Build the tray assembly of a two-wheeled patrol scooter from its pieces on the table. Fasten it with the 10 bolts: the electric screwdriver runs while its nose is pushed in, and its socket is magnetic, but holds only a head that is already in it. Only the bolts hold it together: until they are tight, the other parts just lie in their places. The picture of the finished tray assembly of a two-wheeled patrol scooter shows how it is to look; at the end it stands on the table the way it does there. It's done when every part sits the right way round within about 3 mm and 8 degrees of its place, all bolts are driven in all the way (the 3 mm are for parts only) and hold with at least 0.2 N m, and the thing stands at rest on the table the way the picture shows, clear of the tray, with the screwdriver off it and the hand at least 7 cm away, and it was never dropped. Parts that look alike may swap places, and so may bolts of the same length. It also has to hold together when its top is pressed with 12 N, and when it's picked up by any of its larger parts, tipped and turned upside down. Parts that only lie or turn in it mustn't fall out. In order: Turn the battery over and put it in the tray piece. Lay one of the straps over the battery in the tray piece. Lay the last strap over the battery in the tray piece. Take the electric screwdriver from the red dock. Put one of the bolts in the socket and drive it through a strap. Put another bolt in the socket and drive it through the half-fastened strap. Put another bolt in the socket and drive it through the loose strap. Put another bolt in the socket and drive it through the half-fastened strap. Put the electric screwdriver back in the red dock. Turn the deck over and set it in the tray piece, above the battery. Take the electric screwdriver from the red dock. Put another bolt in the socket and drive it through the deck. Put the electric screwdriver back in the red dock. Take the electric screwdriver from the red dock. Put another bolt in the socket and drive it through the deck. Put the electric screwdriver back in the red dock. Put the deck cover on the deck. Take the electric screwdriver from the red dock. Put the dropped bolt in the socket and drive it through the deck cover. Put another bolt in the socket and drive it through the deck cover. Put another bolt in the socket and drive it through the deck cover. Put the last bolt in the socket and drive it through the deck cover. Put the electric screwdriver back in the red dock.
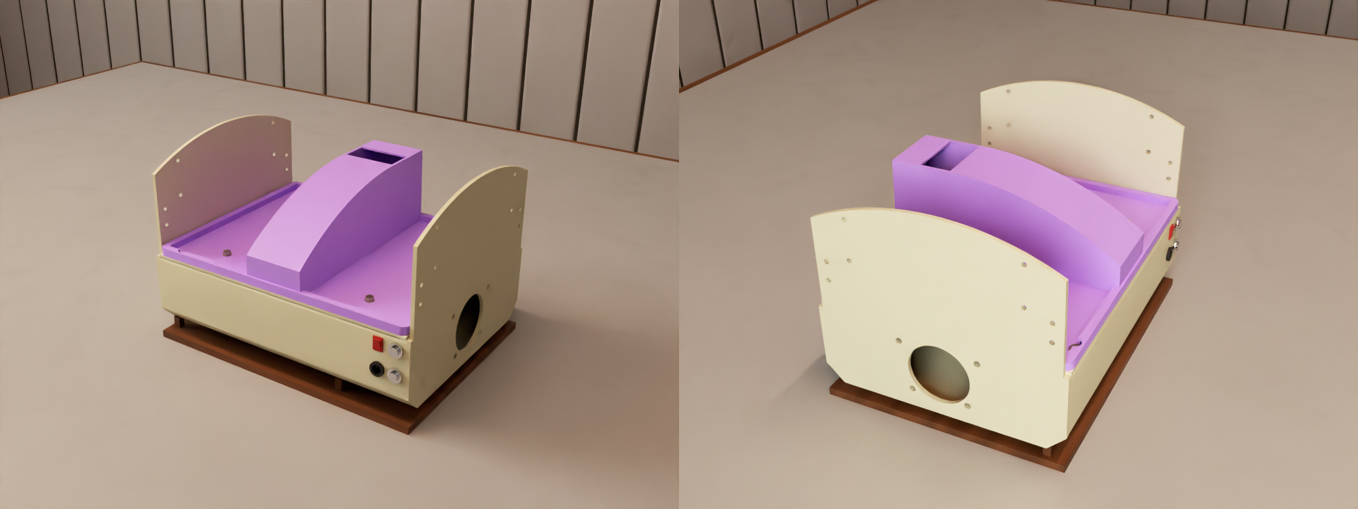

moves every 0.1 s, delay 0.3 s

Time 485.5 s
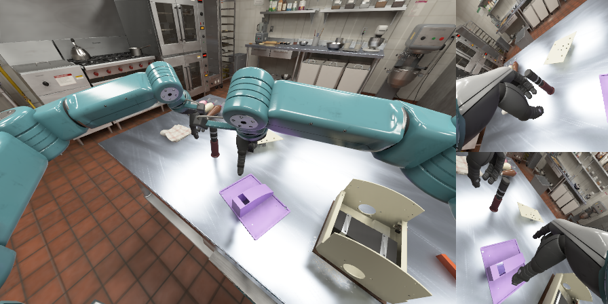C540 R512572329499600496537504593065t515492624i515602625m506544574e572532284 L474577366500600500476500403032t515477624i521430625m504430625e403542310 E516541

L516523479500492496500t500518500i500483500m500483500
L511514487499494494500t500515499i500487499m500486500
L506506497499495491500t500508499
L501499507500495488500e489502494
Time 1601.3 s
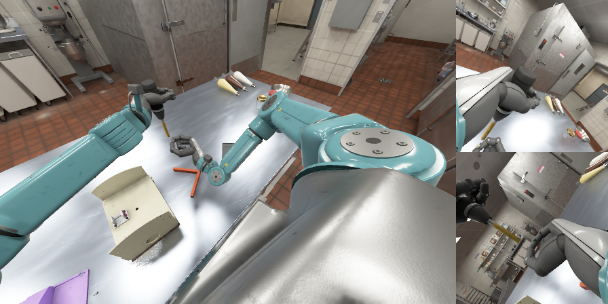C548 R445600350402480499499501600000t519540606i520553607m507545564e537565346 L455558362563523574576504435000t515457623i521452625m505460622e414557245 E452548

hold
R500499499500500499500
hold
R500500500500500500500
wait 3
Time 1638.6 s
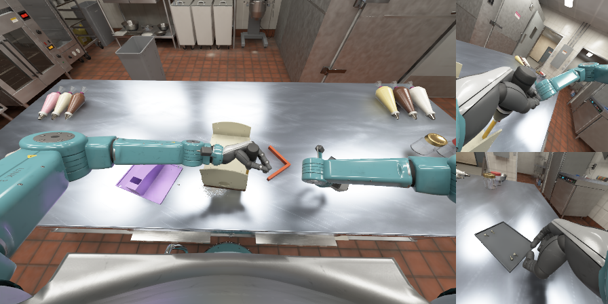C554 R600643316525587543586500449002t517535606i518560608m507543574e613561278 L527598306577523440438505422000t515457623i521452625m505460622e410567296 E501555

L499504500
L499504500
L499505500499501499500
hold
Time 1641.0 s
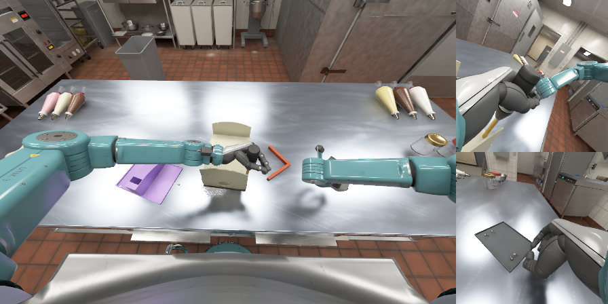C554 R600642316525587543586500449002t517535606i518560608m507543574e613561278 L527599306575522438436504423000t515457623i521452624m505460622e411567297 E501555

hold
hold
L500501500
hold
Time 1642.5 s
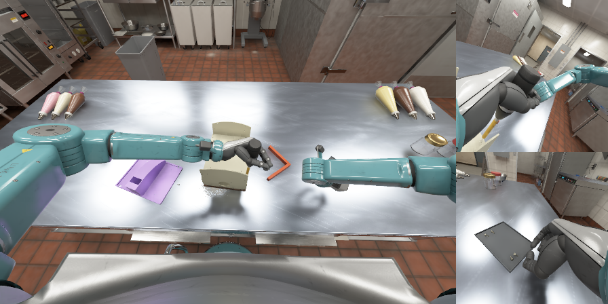C554 R600642316525587543586500449002t517535606i518560608m507543574e613561277 L527593306576522438436504423000t515457623i521452625m505460622e410564298 E501555

hold
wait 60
L500493500
L500483500
L500471500
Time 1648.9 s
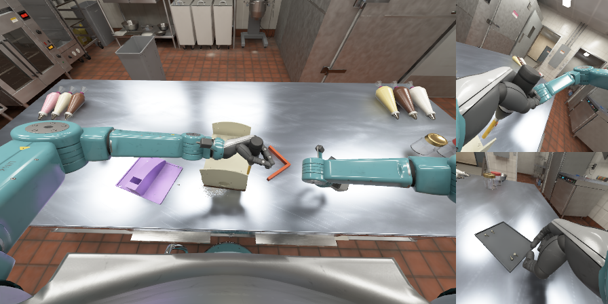C554 R600643316525587543586500449002t517535606i518560608m507543574e613561277 L528592306576522438436504423000t515457623i521452625m505460622e410563299 E501555

L499461500
L499461499
L500470500
L500482501
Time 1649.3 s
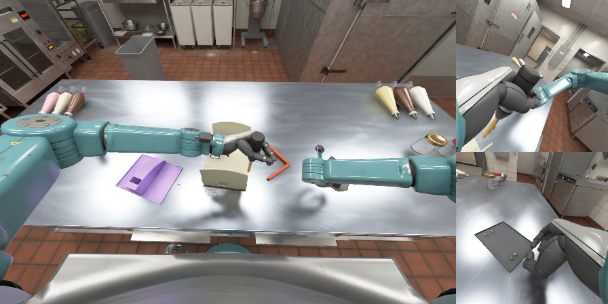C554 R600643316525587543586500449002t517535606i518560608m507543574e613561277 L528587306576522438436504423000t515457623i521452625m505460622e409558300 E501555

L500491501
hold
hold
L500500500
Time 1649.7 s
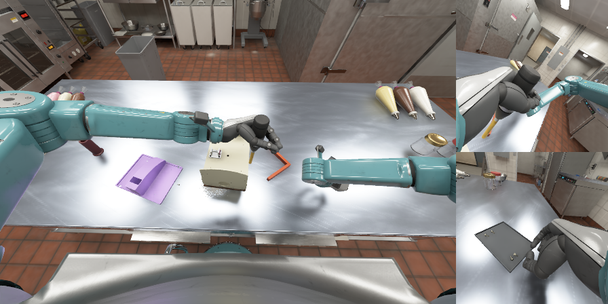C554 R600643316525587543586500449002t517535606i518560608m507543574e613561277 L528572306576522438436504423000t515457623i521452625m505460622e408548302 E501555

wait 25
E504499
E523493
E553483
E587472
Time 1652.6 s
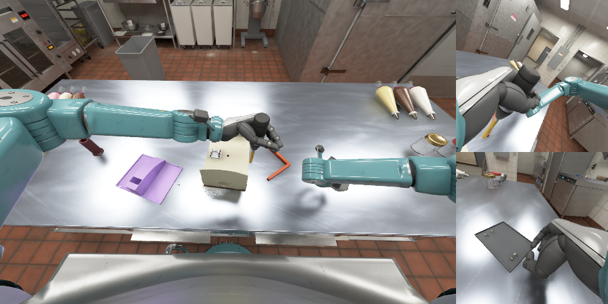C554 R601643316525587543586500449002t517535606i518560608m507543574e613561277 L528572306576522438436504423000t515457623i521452625m505460622e408548302 E501555

E614463
E628459
E626459
E608465
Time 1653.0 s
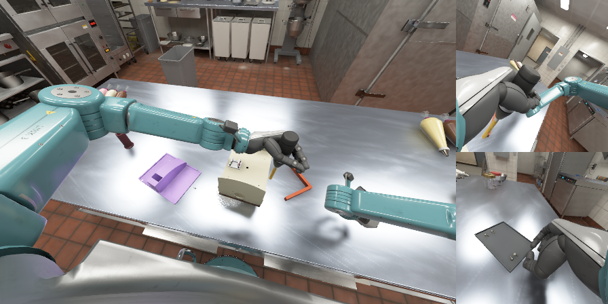C550 R618644287535587536571500430002t517535606i518560608m507543574e621562246 L545573296558522421419504442000t515457623i521452625m505460622e428549321 E515550

E577475
hold
hold
hold
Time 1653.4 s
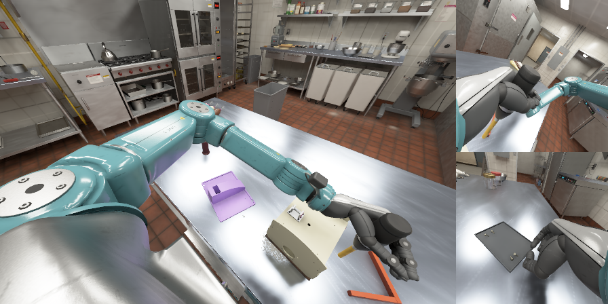C541 R630647224548587515531500405002t517535606i518560608m507543574e614565187 L569576265515522404401504485000t515457623i521452625m505460622e477552341 E543541

hold
hold
hold
hold
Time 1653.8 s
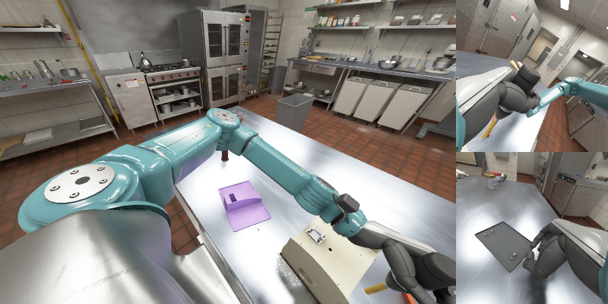C538 R628648204549587508516500401002t517535606i518560608m507543574e606566170 L574577254501522402400504500000t515457623i521452625m505460622e494553343 E551538

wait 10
L499499502
L495499511501496500500
L490499523501492500500
L484499536500488500500
L480499545500485500500
L478500550501484500500
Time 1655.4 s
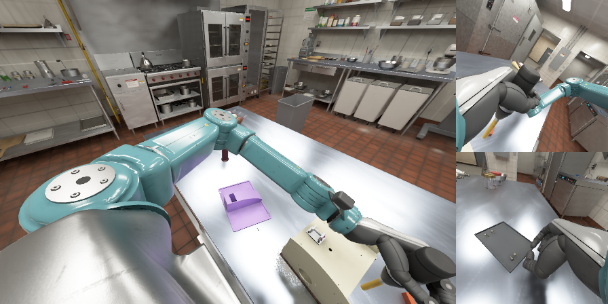C538 R627648204549587508516500401002t517535606i518560608m507543574e606566170 L573577257505522403400504496000t515457623i521452625m505460622e491553344 E551538

L477501551501483500500
L478501552500483500500
L479501552500484500500
L480501551500484500500
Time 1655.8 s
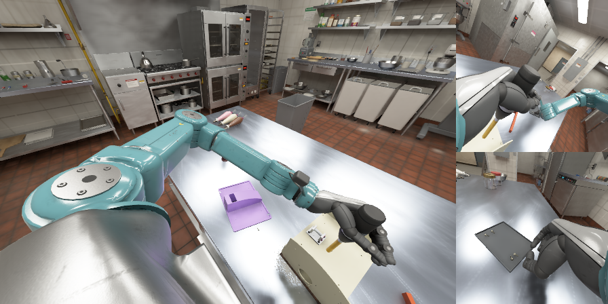C538 R628648204549587508516500401002t517535606i518560608m507543574e606566169 L565577277526523406404504474000t515457623i521452624m505460622e471556349 E551538

L480501549500484500500
L480501548500483500500
L481500547500483500500
L482499546501484500500
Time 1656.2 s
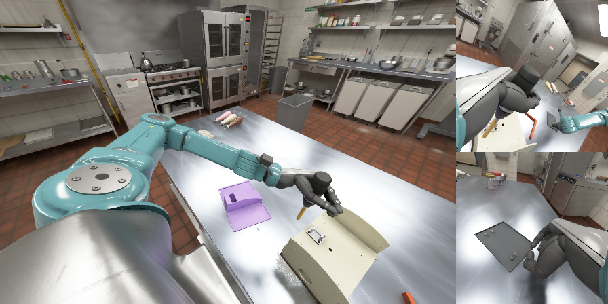C538 R628648204549587508516500401002t517535606i518560608m507543574e606566169 L557578300549522416413504451000t515457623i521452624m505460622e447558349 E551538

L482498545501485500500
L483499543500485500500
L485500541500485500500
L484501541500485500500
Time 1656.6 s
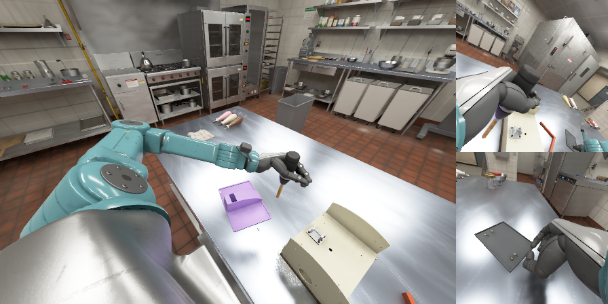C538 R628648204549587508516500401002t517535606i518560608m507543574e606566169 L550578321568522430427504431000t515457623i521452624m505460622e430560343 E551538

L481502545500484499500
L480504549500483499500
L481506550500483500500
L482507550500483500500e493511490
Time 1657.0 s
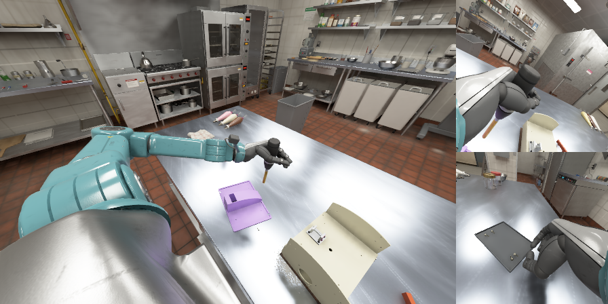C538 R628648204549587508516500401002t517535606i518560608m507543574e606566169 L543578339581522446444504417000t515457623i521452624m505460622e421561337 E551538

L482508549500482500500
L482508548501482500500
L482508548501482500500
L482508548500482500500e504515495
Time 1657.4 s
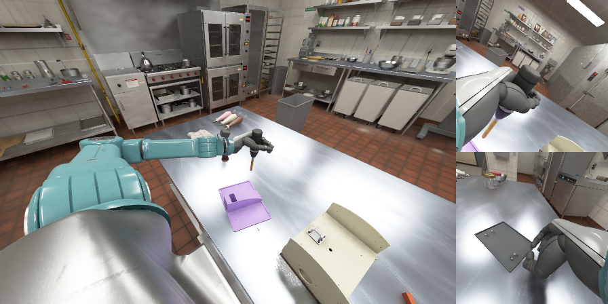C538 R628648204549587508516500401002t517535606i518560608m507543574e606566169 L535581361592522468466504406000t515457623i521452624m505460622e415566332 E551538

L481509546500483500500
L481509545500483500500
L481508546500483500500
L482507548500483500500
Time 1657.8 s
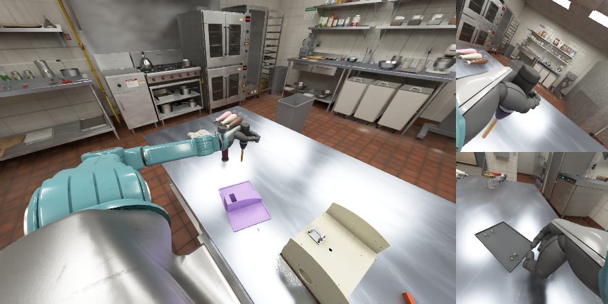C538 R628648204549587508516500401002t517535606i518560608m507543574e606566169 L529585380597522489488504401000t515457623i521452624m505460622e415573328 E551538

L482507550500482501500
L482508550500482501500
L484509549500483501500e526513507
L485509548500483500500
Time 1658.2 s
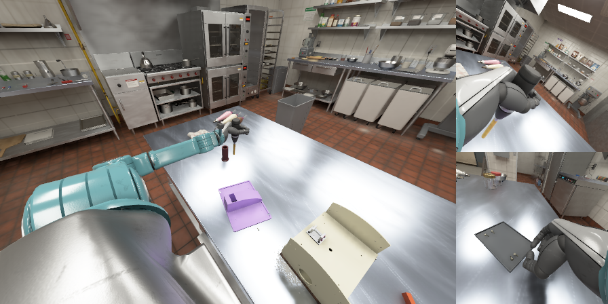C538 R628648204549587508516500401002t517535606i518560608m507543574e606566169 L520589405596521516516504401000t515457623i521452624m505460622e420580327 E551538

L486507546500483500500
L488506539500485500500e532509508
L491504530500488501500
L494502519500492501500
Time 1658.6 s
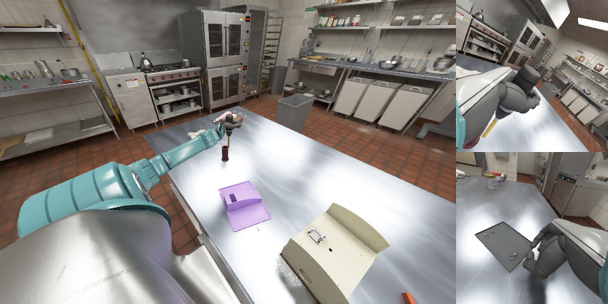C538 R628648204549587508516500401002t517535606i518560608m507543574e606566170 L512593427589521540540504408000t515457623i521452624m505460622e431587330 E551538

L498500508
hold
hold
hold
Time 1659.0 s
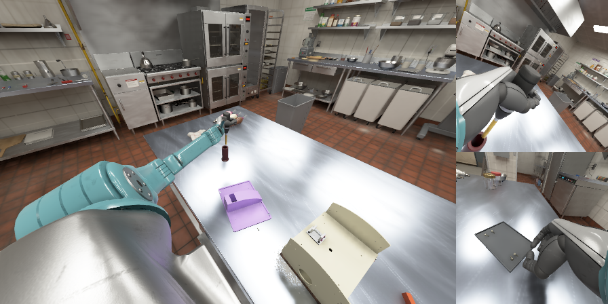C538 R628648204549587508516500401002t517535606i518560608m507543574e606566169 L508595438583521552553504415000t515457623i521452624m505460622e442589332 E551538

hold
hold
hold
L500499499499500501500
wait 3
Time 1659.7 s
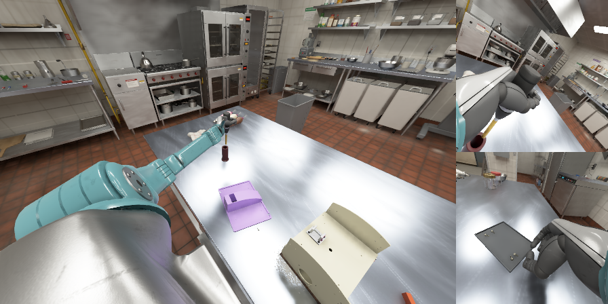C538 R628648204549587508516500401002t517535606i518560608m507543574e606566170 L509595439582521553553504415000t515457623i521452624m505460622e443590332 E551538

hold
hold
hold
hold
hold
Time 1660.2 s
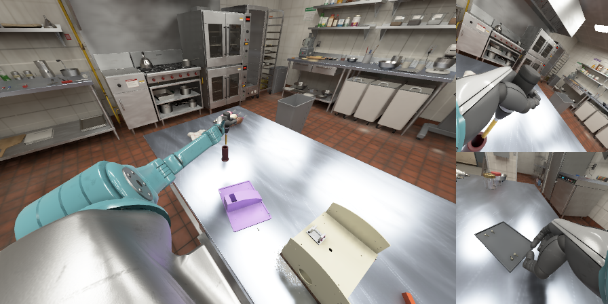C538 R628648204549587508516500401002t517535606i518560608m507543574e606566170 L509595438582522552553504415000t515457623i521452624m505460622e443589332 E551538

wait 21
L498501499500500500500
L494506498500500498500
L492513497500500497500
L494525498
L497534500
L499537500
L499534499
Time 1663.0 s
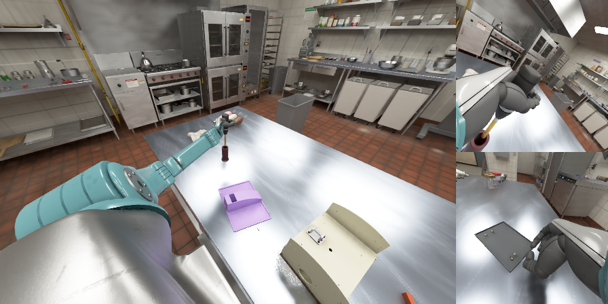C538 R628648204549587508516500401002t517535606i518560608m507543574e606566170 L507598438583519552553503415000t515457623i521452624m505460622e443592330 E551538

L499529499
L500522499
L501511499
hold
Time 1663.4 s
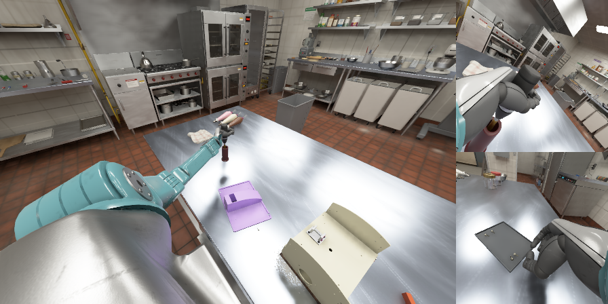C538 R628648204549587508516500401002t517535606i518560608m507543574e606566169 L506613438583519552553502415000t515457623i521452624m505460622e451598326 E551538

hold
hold
hold
hold
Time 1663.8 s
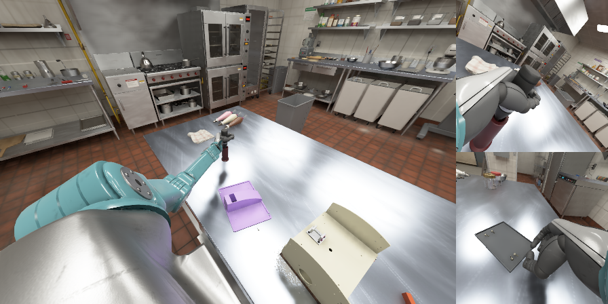C538 R628648204549587508516500401002t517535606i518560608m507543574e606566169 L506619437583519552553503415000t515457623i521452624m505460622e456600325 E551538

L500500500
L500502500
L501503500
L500504500
L500505500
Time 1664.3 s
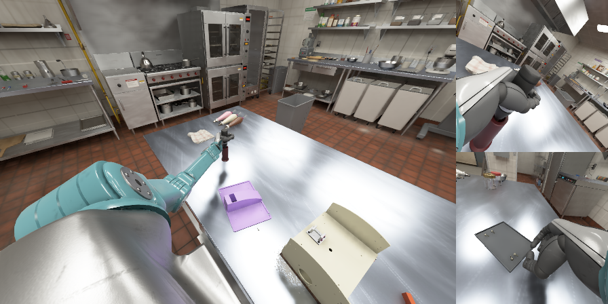C538 R628648204549587508516500401002t517535606i518560608m507543574e606566170 L506619437583519553553503415000t515457623i521452624m505460622e456600325 E551538

L500505500
L500504501
L500504501
L501504501
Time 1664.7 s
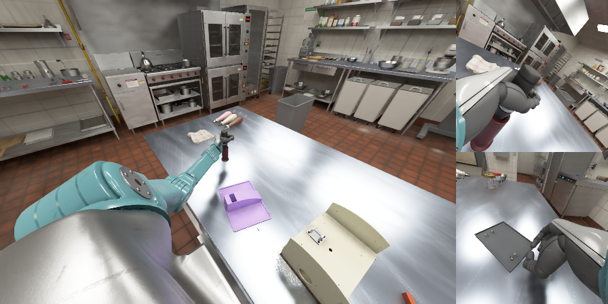C538 R628648204549587508516500401002t517535606i518560608m507543574e606566170 L506621437583519552553502415000t515457623i521452624m505460622e457600325 E551538

L501506500
L499499500
L499499500
hold
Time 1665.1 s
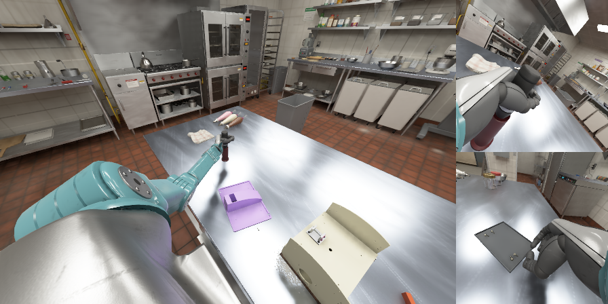C538 R628648204549587508516500401002t517535606i518560608m507543574e606566170 L506622438583519553553503415000t515457623i521452624m505460622e459600325 E551538

hold
hold
hold
hold
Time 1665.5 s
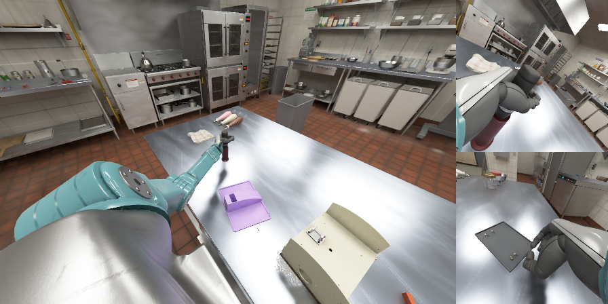C538 R628648204549587508516500401002t517535606i518560608m507543574e606566170 L506622438583519553553502415000t515457623i521452624m505460622e458600325 E551538

hold
L500500500500500500500t507483493i497518491m500504498
Lt500501500i500501500m500501500
Li500499500m500499500
Lt499501500i499500499m500498500
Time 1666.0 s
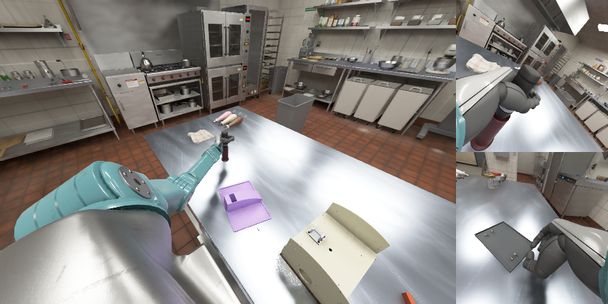C538 R628648204549587508516500401002t517535606i518560608m507543574e606566170 L506622438583519553553502415000t515457623i521452625m505460622e459600325 E551538

Lt499502500i499500499m500497500
Lt499503500i500499499m500497500
Lt499512501i500491499m500486502
Lt499521501i500484500m500482503
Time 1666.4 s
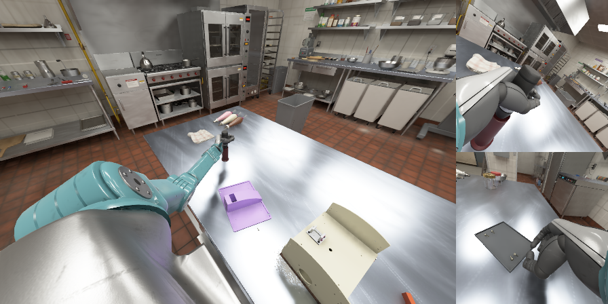C538 R628648204549587508516500401002t517535606i518560608m507543574e606566170 L506622438583519553553502415000t516458623i522448625m505459622e459600325 E551538

Lt498523502i499482501m499471505
Lt500519501i499482501m499475502
Lt500517500i500483500m499477500
Lt500517500i500483500m500481499
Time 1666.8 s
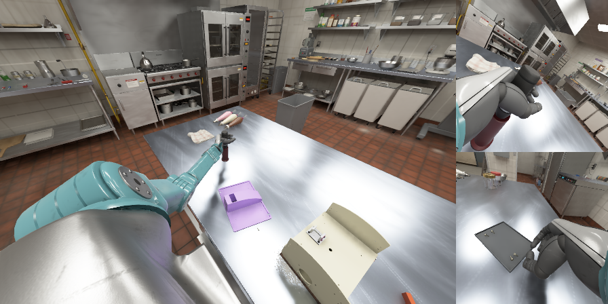C538 R628648204549587508516500401002t517535606i518560608m507543574e606566170 L506622438583519553553502415017t515473624i522436625m505444624e459600325 E551538

Lt500518500i500482500m500482500
Lt500517500i500482500m500482500
Lt500514498i500485499m500485499
Lt500507499
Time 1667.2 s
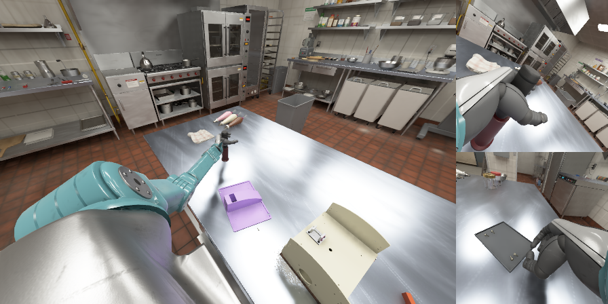C538 R628648204549587508516500401002t517535606i518560608m507543574e606566170 L506622438583519553553502415065t515495624i521414626m504414625e459600325 E551538

Lm500495500
hold
hold
hold
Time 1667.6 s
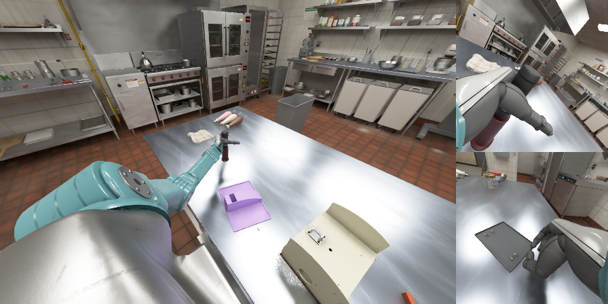C538 R628648204549587508516500401002t517535606i518560608m507543574e606566170 L506622438583519553553502415096t515511623i521397625m504397625e459600325 E551538

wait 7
L498500499
L492500496
L484499492
L477498488
L472497485
